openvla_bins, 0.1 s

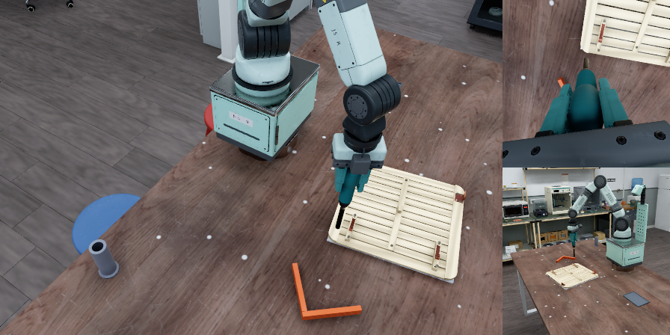R 207 34 877, 0 68 73, 100 3 -3, 34. Camera 903, 0 -68 -73

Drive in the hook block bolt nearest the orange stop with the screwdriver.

135 132 134 128 128 128 0
